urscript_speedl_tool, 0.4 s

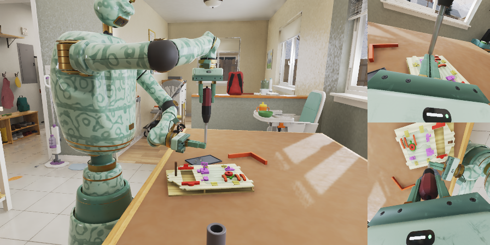R 90 103 940, 0 100 -1, -99 0 -12, 34. L 79 292 946, 94 8 -32, -32 0 -95, 1. Base. Camera 410, 0 20 98, 100 0 0

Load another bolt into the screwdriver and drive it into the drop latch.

speedl(in_tool([0.000, 0.000, 0.000, 0.00, 0.00, 0.00]), a=5) # right
rq_move(198) # right
speedl(in_tool([0.001, 0.000, 0.000, 0.00, 0.00, 0.00]), a=5) # left
rq_move(255) # left
set_base([0.000, 0.000, 0.000])
